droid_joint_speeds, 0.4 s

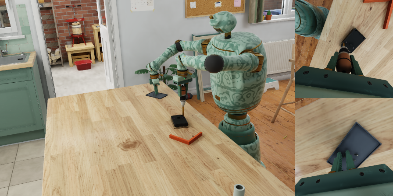R joints 88 76 -102 98 108 -82 54, 426 -461 777, -6 0 -100, 13 99 -1, 13. L joints 112 22 -100 111 127 -96 41, 426 46 938, 0 -2 -100, 97 25 0, 35. Torso joints 256. Base. Camera 1096 1550 1566, -26 -89 -37, -95 31 -6

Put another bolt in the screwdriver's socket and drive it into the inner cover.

[0.01, -0.01, -0.01, -0.01, 0.10, -0.10, 0.01, 0.88, 0.00, 0.01, 0.00, 0.01, 0.00, 0.00, 0.00, 1.00, 0.000, 0.000, 0.000, 0.000]
